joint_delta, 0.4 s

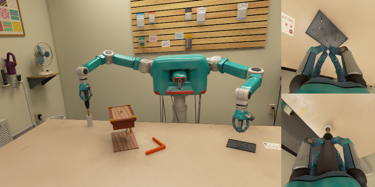R joints 81 112 -103 81 -68 74 -115, 299 -703 223, 0 0 -100, 7 -100 0, 25, tips 0 -19 123, 18 0 123, 0 19 123, -20 0 123. L joints 63 56 -66 80 -98 81 10, 527 336 96, 0 0 -100, 90 -43 0, 8, tips 0 11 123, 11 0 123, 0 -11 123, -11 0 123. Torso joints 450. Base. Camera 1654 -11 643, -95 -19 -27, -17 98 -7

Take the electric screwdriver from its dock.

R521522548469486581475485t500524485i467500476m500466476r533500477 L499500500500500499500500t500500500i500500499m500500500r500500500 B500500500
